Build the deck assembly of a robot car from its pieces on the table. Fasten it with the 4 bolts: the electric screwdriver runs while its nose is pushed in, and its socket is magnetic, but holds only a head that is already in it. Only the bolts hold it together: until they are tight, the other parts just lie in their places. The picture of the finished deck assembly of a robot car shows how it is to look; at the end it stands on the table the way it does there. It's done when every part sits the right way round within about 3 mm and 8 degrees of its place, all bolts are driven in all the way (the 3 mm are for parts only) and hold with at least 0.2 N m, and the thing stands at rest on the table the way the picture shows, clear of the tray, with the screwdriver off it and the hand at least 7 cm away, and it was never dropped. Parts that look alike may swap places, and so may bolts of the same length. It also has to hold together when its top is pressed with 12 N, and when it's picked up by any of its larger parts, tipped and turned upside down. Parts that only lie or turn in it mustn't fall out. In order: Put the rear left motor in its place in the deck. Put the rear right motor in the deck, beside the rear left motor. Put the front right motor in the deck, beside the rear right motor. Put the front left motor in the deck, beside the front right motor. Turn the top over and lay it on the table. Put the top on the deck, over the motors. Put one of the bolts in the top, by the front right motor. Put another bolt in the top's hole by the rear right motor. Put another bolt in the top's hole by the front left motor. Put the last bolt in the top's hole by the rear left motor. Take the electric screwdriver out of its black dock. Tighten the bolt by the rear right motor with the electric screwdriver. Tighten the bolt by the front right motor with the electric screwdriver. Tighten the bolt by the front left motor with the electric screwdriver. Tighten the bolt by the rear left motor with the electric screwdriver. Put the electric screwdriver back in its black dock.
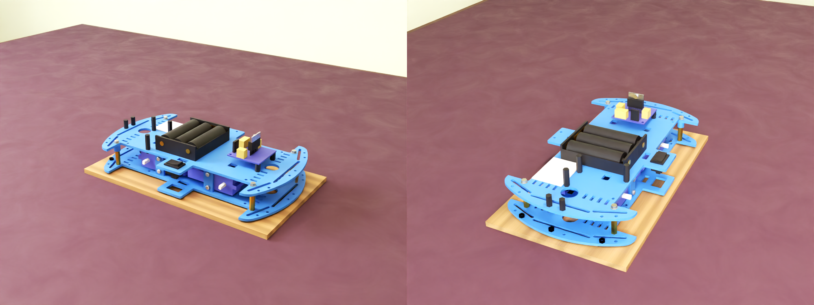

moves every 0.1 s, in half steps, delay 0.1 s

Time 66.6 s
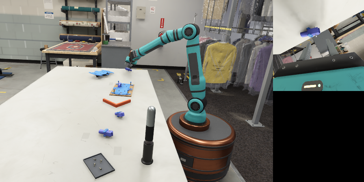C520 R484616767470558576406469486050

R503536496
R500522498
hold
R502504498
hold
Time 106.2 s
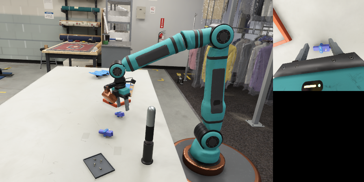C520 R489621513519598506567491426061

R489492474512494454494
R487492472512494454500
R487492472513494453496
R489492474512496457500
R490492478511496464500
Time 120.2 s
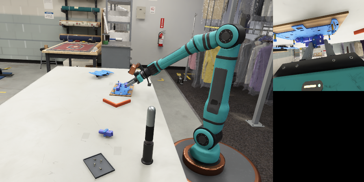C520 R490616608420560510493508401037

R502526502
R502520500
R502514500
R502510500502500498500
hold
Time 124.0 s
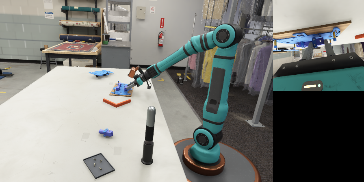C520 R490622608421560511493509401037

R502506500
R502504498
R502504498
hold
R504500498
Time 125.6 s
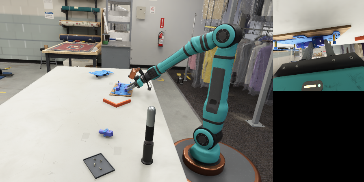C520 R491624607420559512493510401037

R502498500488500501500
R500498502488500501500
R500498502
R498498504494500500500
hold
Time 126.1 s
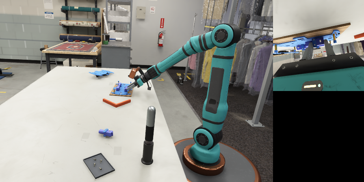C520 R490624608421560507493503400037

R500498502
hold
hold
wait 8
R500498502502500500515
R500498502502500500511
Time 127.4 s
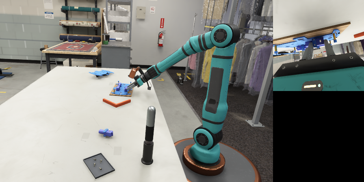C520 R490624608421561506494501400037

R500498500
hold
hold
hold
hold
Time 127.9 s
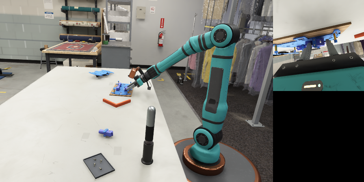C520 R490624608421561506494502400049

hold
hold
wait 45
R502488500
R502476500
R502458496498502500500
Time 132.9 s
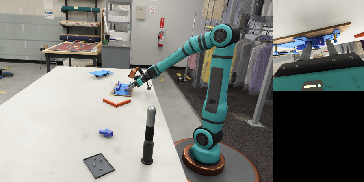C520 R490624608421561506494502400048

R501442488494502500500
R498438472484506497500
R497442454474510494500
R495454436463514491500
R495462422459516488500
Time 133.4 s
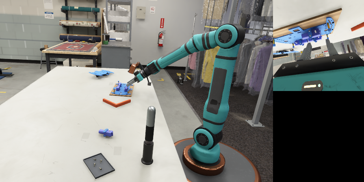C520 R490614605422562504491495401048

R494470412458518487500
R495474404458518486500
R493478400459518485500
R493484395458518484500
R492486393458520481500
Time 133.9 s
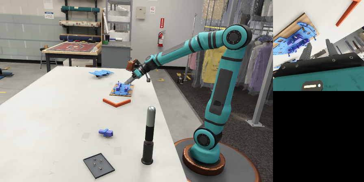C520 R488608588427569494477468408048

R494488391459520481500
R492490389459520480500
R492492387460522481500
R490492383462522480500
R491492380461522478500
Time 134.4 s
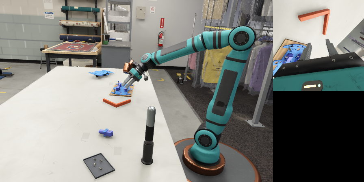C520 R486607566435574484460448424048

R489494380462522477500
R490496379464522477500
R491498380464522475500
R492498380465522475504
R491500380464524474500
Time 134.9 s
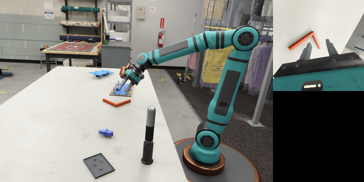C520 R484606542444579474440440447048

R491500380466524472497
R489502379466524471500
R489502379468524472500
R491502380469524471500
R493502381471524469500
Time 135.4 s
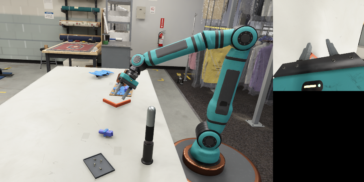C520 R481607518454581464422444473049

R493504382472524467500
R490506381472524468500
R490506383472524468500
R492508385473524468500
R493510388475524465500
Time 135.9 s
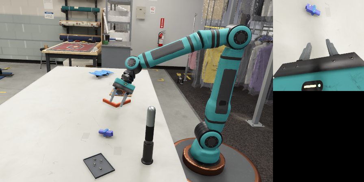C520 R479608494465582456409459497049

R492512392475524464500
R493516396478524463500
R493520400478526464500
R492524406480524465500
R494530414481524465500
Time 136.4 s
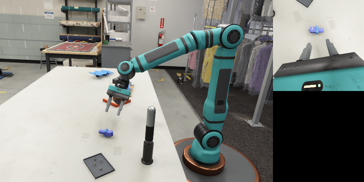C520 R478611473476582448403484519049

R496534429483518471500
R497536451488514478500
R500530471
R500522485
R502512493
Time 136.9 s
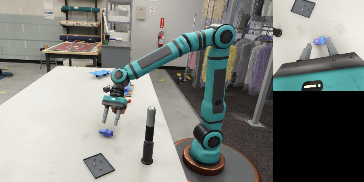C520 R476618459485580442405504531049

R501506497
hold
hold
hold
hold
hold
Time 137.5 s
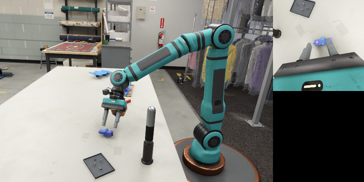C520 R476620458485580442405505532049

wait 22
R500502500
R500510500499504498500
R499518498499506498500
R502522499
R502520499
R502516499
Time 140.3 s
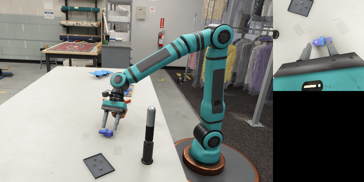C520 R476623458484580442406506534049

R500510500
hold
hold
hold
R503498501498500501460
R503498501498500501460
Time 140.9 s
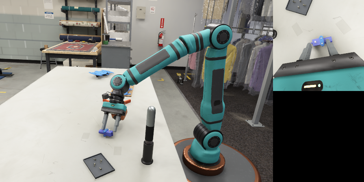C520 R476625458484580442406506534049

R503498501500500500460
hold
R502498499
hold
hold
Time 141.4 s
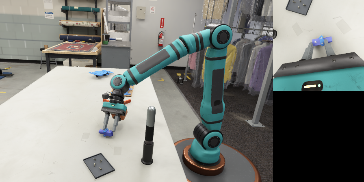C520 R476625458484580442406506534038

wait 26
R503496501
R501484502
R501468504
R501444508501498504500
R504422516503496508500
R502402529505490515500
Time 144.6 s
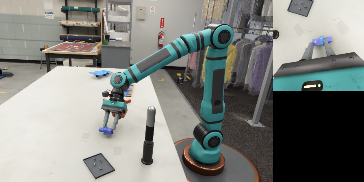C520 R476621458484580442406506534038

R503390545510486522500
R505390564514482529500
R506396580517478534500
R508412593521476536500
R508424603521476536500
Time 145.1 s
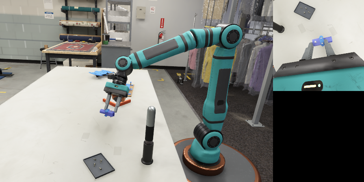C520 R477601468477581446404489524038

R509438609524476534500
R510446614524476534500
R512454617525476533500
R513460621525476532500
R513466624527476533500
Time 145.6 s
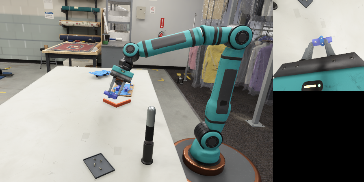C520 R478588490466582454407464504038

R512472624528476532500
R513476625530476532500
R512480626531476530500
R512486628532476528500
R513488631532476528500
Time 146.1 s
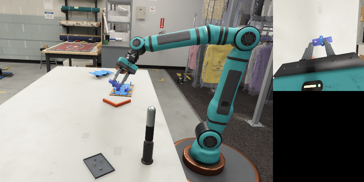C520 R480582515456581462418446480038

R514492633533476527500
R516494633533478526500
R514496634534478526500
R513498633534478525500
R513500636536478525500
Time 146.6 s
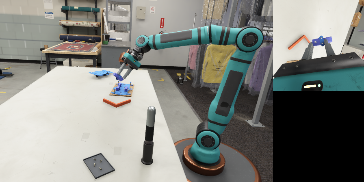C520 R483581541446579472434439455038

R514502635538478523500
R512504635537478522500
R512508635539478522500
R512512635539480520500
R513514634540480519500
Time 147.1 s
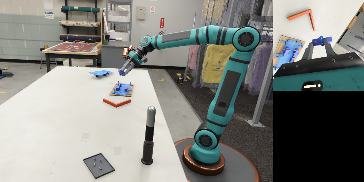C520 R485581568437576482453445431038

R514518631541480518500
R513522630540480518500
R514528630542480516500
R514532627542482516500
R513538624543482515500
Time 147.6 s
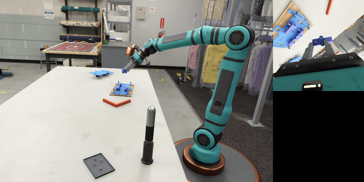C520 R487585594430571492471462412038

R513542621544482515500
R514552616544484512500
R514562609543484512500
R513578601544486511500
R511592591542486510500
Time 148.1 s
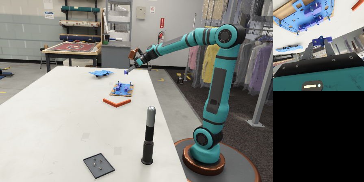C520 R490594618424565503486487402038

R511600571533490506500
R509600549522494504500
R508584527
R505568514
R504544506
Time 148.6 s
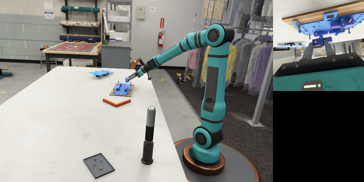C520 R491613632420560510493508401038

R502530500
R502518498
R502510498
R502506498
hold
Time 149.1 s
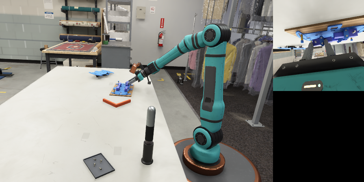C520 R492621633421560511493508401038

hold
hold
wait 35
R502500498
R504504496
R504506496
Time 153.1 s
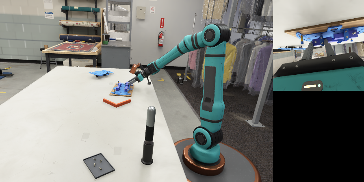C520 R492621633420560511493508401038

R504506498
R502504498
R502502498
R504500498
hold
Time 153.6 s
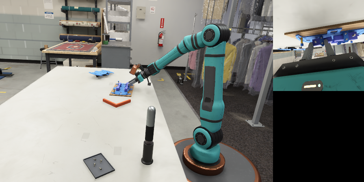C520 R492623633420560511493508401038

R506500500
hold
R506500500
hold
R504498498
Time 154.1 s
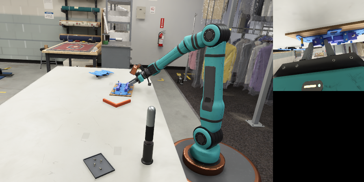C520 R492623633420559511493508401038

R504498496
R504498494
R504500494
R502500496496500498500
R502500498492500499500
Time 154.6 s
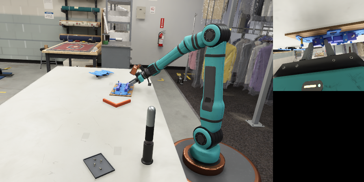C520 R492623632420559511492508401038

R502500500488500499500
R500500502488500501500
R500500502490500501500
R498500504
R500498502496500500500
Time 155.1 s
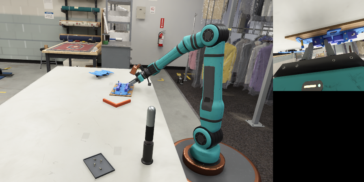C520 R492624633421560507492501400038

hold
hold
hold
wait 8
R500498500500500502514
R500498500500500502511
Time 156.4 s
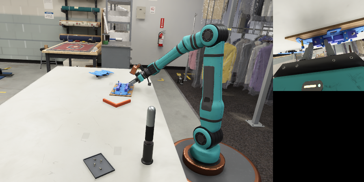C520 R492624633421561506493500400038

hold
hold
hold
hold
hold
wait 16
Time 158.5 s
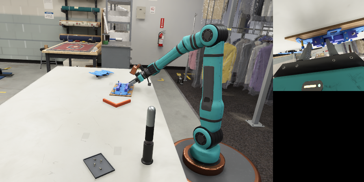C520 R492624633420560506493499400049

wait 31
R502496500
R502486500
R502474500
R498458502498504500500
R494448506494508500500
R485450517486516503500
R476460526478524504500
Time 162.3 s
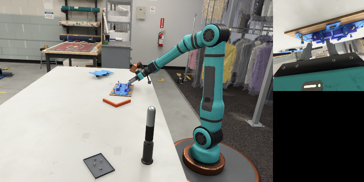C520 R492619633420560506491498400049

R466468538472530505500
R460476544471532506503
R457480551471534508500
R455482554469534509492
R452484558469534509500
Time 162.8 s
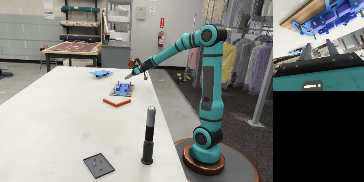C520 R485613641420559511473480406052

R448486558469534508495
R446486560470534510500
R444488561469534510500
R445490560470534511500
R444490563469532511496
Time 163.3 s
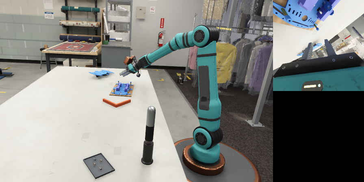C520 R474611653420557517454459421041

R444490564470532513500
R443492564469532513500
R444494564470534514500
R444492563470534514495
R444494563469532515500
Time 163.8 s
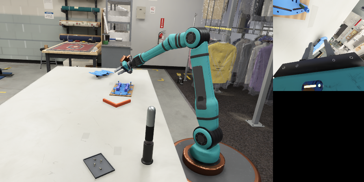C520 R462610666420555523443440445037

R444492563469532515500
R443496563468532516500
R444496561470532517495
R445496559471532516500
R447498560470530517500
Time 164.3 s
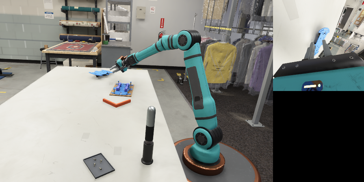C520 R451609679420553529440424473027

R448498558471530517500
R450502557469530517500
R453504553469530517500
R457506550471530518500
R464510542475526517500
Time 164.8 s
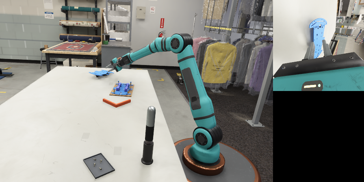C520 R440610691421551534447415503027

R473512533480520514500
R483514521488512510500
R492510512
R497506503
R500502500500502500500
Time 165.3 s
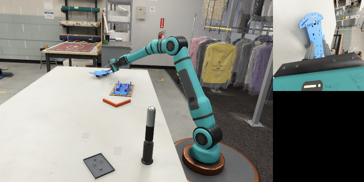C520 R434613697421549538456413521027

hold
hold
hold
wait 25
R502500499
R504510500500498500500
